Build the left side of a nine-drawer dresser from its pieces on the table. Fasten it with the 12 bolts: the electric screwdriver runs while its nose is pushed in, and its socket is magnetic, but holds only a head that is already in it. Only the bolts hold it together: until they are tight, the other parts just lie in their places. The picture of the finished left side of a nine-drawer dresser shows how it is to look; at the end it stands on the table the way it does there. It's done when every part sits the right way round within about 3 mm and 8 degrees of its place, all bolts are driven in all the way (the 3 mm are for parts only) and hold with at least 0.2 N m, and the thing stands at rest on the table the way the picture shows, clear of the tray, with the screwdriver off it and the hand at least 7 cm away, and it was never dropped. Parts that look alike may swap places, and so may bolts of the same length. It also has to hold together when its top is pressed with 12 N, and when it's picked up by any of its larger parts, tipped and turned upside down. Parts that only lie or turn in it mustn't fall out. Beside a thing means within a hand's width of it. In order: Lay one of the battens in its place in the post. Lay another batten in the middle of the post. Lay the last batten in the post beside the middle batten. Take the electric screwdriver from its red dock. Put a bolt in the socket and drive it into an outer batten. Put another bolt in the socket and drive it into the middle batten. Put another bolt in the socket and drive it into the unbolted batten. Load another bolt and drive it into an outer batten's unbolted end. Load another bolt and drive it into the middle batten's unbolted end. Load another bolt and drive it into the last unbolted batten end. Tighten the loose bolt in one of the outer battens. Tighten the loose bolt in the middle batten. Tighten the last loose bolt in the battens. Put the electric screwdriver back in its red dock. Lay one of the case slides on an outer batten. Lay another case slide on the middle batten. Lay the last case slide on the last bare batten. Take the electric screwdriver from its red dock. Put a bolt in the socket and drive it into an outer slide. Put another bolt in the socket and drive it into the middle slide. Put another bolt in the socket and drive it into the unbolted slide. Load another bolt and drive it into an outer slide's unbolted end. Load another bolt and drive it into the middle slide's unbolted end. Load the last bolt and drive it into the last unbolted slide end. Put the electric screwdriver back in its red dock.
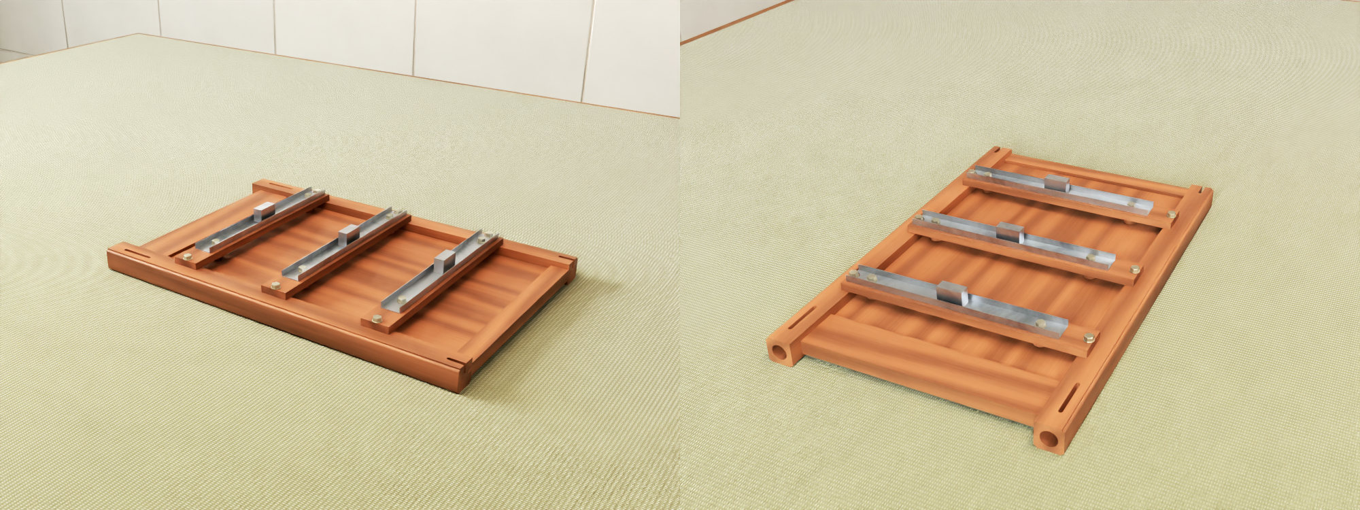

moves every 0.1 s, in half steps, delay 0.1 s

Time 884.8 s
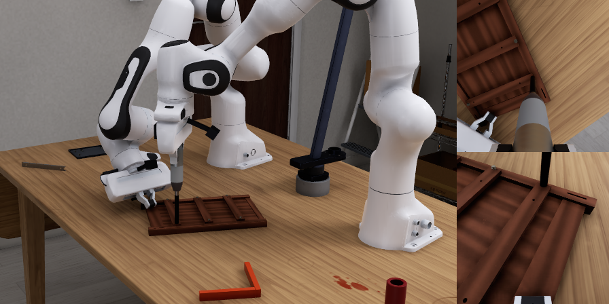C518 R454690709548563440422499437000e483556768 L473647680501600500481500402032e575537673

L500490500
L500484500
L500478500
L500476500
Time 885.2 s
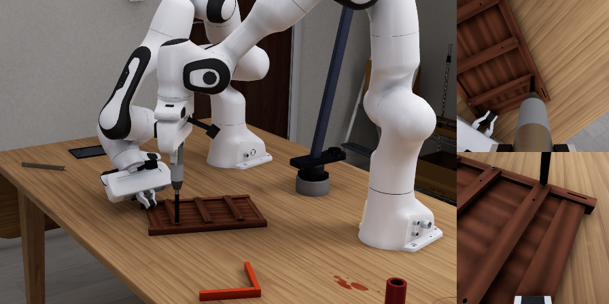C518 R454690709548563440422499437000e483556768 L473645680501600500481500402032e577536673

L500476500
L498478499
R503508503 L498484499
R505504504 L500488500
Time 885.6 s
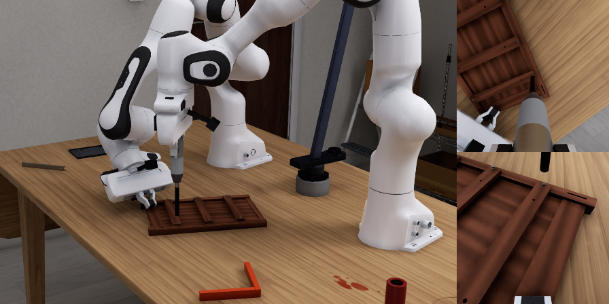C518 R454690709548563440422499437000e483556768 L473641680501600500481500402032e578535673

R506500502 L506488502
R504494501 L516484503
R502490501 L530480505
R500488500 L547478510
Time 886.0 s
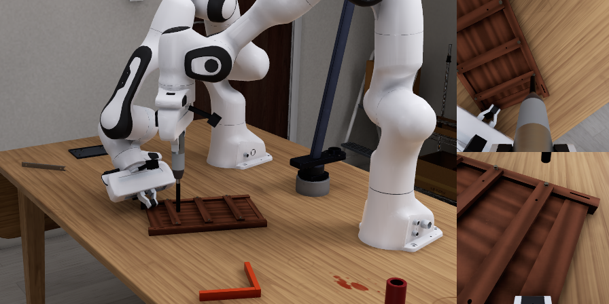C518 R455689709548564440422500437000e484555769 L475638680501600500481500402032e583534674

R500492500 L559482513
R499494502 L566494518
L560508516
L545514511
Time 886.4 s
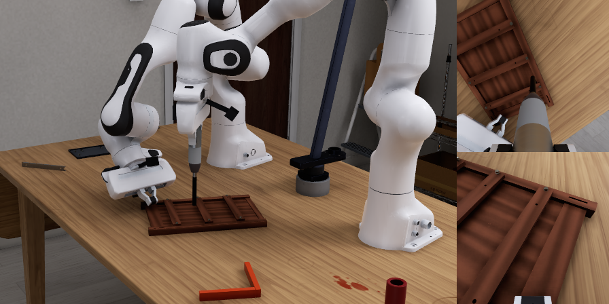C518 R455688709548564440422500437000e484554770 L488636683501600500481500402032e595531677

L528516504
L514512502
L504508501
hold
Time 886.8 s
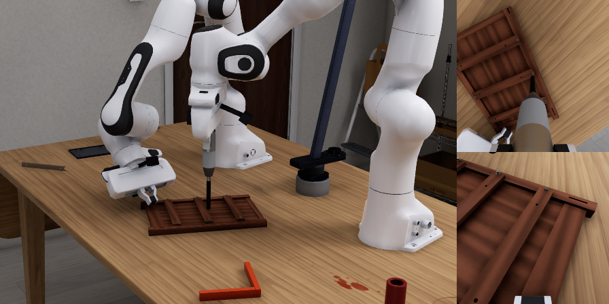C518 R455688709548564440422500437000e484554770 L493639684501600500481500402032e597531678

hold
hold
L500498500
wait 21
L500500500
L502504499
L502510499
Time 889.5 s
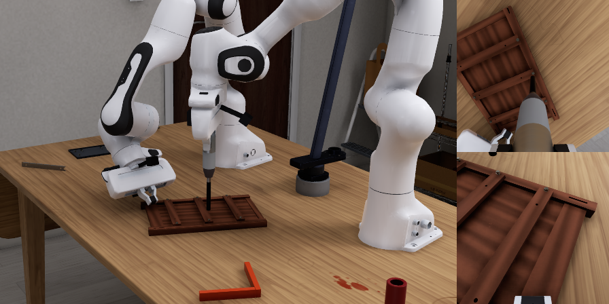C518 R455688710548564440422500437000e484554770 L493640684501600500481500402032e596531678

L502514501
L502514501
L500512500
L500512500
